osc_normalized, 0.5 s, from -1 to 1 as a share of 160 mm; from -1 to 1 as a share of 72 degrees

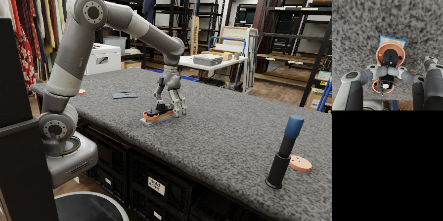R 509 -142 49, -10 1 -99, -2 -100 -1, 0, tips 0 -11 158, 30 96 176, 0 8 160, -30 94 176. Base. Camera -236 -680 427, 75 53 -40, 60 -80 7

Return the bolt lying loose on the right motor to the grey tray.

[0.014, -0.020, 0.005, 0.001, 0.000, 0.093, 1.00, 0.000, 0.000, 0.000, 0.000, -0.007, 0.002, 0.000, 0.000, 0.000, 0.000, 0.000, 0.000, 0.000, 0.000, 0.000]
